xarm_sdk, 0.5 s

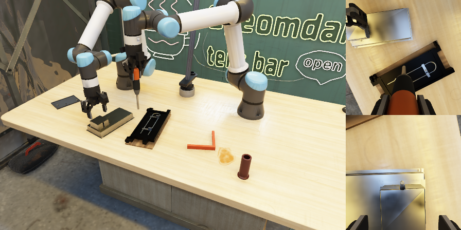R 559 -256 106, 5 11 -99, 97 -23 2, 82. L 446 -85 303, 0 -2 -100, -94 34 -1, 35. Camera 1407 564 811, -76 -36 -54, -43 90 0
right.set_servo_cartesian([558.8, -255.6, 106.1, 178.6, -6.6, 76.8])
right.set_gripper_position(816)
left.set_servo_cartesian([445.5, -84.8, 302.6, -179.4, -0.9, -110.1])
left.set_gripper_position(345)

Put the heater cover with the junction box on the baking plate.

right.set_servo_cartesian([559.2, -254.1, 99.7, 179.9, 0.4, 78.5])
left.set_servo_cartesian([369.8, 0.5, 318.4, -179.9, -0.4, -110.0])
left.set_gripper_position(249)
